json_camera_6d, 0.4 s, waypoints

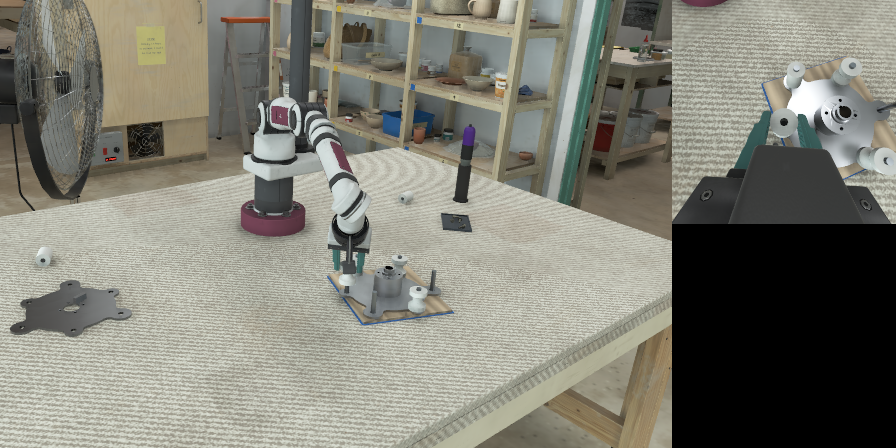R 26 87 1360, -1 51 86, 99 11 -6, 35. Camera 1419, 6 -93 -37
{"arm": {"position": [0.026, 0.087, 1.360], "rotation": [0.127, -0.854, 0.504, 0.992, 0.112, -0.060], "gripper": 0.035}}

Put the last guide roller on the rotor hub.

{"arm": {"position": [0.024, 0.097, 1.363], "rotation": [0.126, -0.854, 0.505, 0.992, 0.112, -0.060], "gripper": 0.026}}
